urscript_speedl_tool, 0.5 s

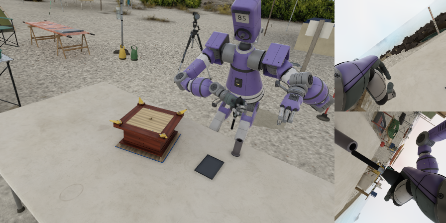R 383 502 906, -15 10 -98, 99 5 -15, 0, tips 12 51 117, 20 32 117, 6 40 71, -10 39 68. L 476 440 730, -19 94 -28, 52 34 79, 3, tips 18 -34 106, 18 -60 108, 6 -44 74, -10 -40 66. Base. Camera 763, 4 49 87, 100 -7 0

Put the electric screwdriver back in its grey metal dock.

speedl(in_tool([0.000, 0.000, 0.000, 0.00, 0.00, 0.00]), a=5) # right
rq_move(255) # right
set_thumb([0.000, 0.000, 0.000]) # right
set_index([0.000, 0.000, 0.000]) # right
set_middle([0.000, 0.000, 0.000]) # right
set_ring([0.000, 0.000, 0.000]) # right
speedl(in_tool([0.000, 0.000, 0.000, 0.00, 0.00, 0.00]), a=5) # left
rq_move(248) # left
set_thumb([0.000, 0.000, 0.000]) # left
set_index([0.000, 0.000, 0.000]) # left
set_middle([0.000, 0.000, 0.000]) # left
set_ring([0.000, 0.000, 0.000]) # left
set_base([0.000, 0.099, -0.002])
